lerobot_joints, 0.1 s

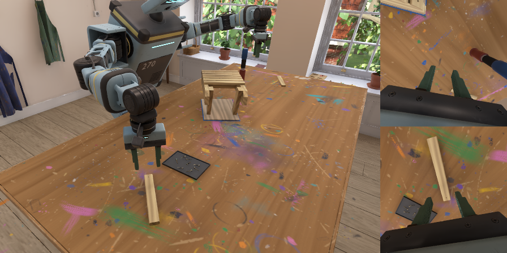R joints 118 54 -82 47 -95 92 -146, 597 -568 104, 1 1 -100, -66 -75 -1, 52. L joints 140 62 -93 92 99 -103 -112, 520 400 233, 0 0 -100, -59 81 0, 38. Torso joints 343. Base. Camera 1023 -962 563, -50 71 -50, 81 58 2
{"right_j1.pos": 117.6, "right_j2.pos": 53.9, "right_j3.pos": -82.0, "right_j4.pos": 47.4, "right_j5.pos": -94.7, "right_j6.pos": 92.0, "right_j7.pos": -145.6, "right_grip.pos": 47, "left_j1.pos": 139.6, "left_j2.pos": 61.7, "left_j3.pos": -93.1, "left_j4.pos": 92.5, "left_j5.pos": 99.1, "left_j6.pos": -102.6, "left_j7.pos": -112.3, "left_grip.pos": 35, "t1.pos": 343.1, "forward.pos": 0.0, "left.pos": 0.0, "turn_left.pos": 0.0}

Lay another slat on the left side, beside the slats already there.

{"right_j1.pos": 117.3, "right_j2.pos": 53.7, "right_j3.pos": -82.0, "right_j4.pos": 47.0, "right_j5.pos": -94.6, "right_j6.pos": 91.7, "right_j7.pos": -145.8, "right_grip.pos": 47, "left_j1.pos": 139.6, "left_j2.pos": 61.7, "left_j3.pos": -93.1, "left_j4.pos": 92.5, "left_j5.pos": 99.1, "left_j6.pos": -102.6, "left_j7.pos": -112.3, "left_grip.pos": 35, "t1.pos": 343.1, "forward.pos": 0.0, "left.pos": 0.0, "turn_left.pos": 0.0}
